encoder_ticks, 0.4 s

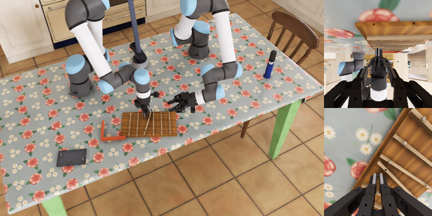R joints 18 13 126 140 90 98, 452 -153 799, 1 1 -100, 99 17 1, 6. L joints 10 32 105 104 26 54, 512 -17 853, -39 -84 -37, 90 -43 1, 48. Camera 1603 -565 2151, -62 28 -73, 42 91 -1
2251,2198,3483,3636,3071,3164,6,2165,2416,3238,3237,2349,2667,48

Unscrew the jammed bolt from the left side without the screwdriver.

2249,2199,3481,3632,3066,2631,0,2165,2416,3238,3235,2349,2666,48
